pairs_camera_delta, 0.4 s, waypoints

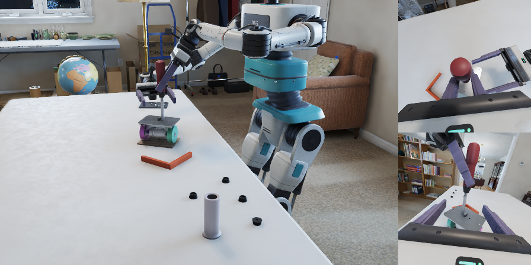R -160 -126 1544, 30 44 -85, -95 10 -28, 112. L -151 -173 1470, -56 80 21, -14 -34 93, 30. Base. Camera 572, 0 -94 -34

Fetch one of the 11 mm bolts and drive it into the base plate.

R: position x=+0 y=+0 z=+0 rotation rx=+0.1 ry=+0.0 rz=+0.0 | L: position x=+1 y=+5 z=+2 rotation rx=-0.1 ry=-0.1 rz=+0.4 grip=-10 | base forward=+0 left=+0 turn_left=+0.0
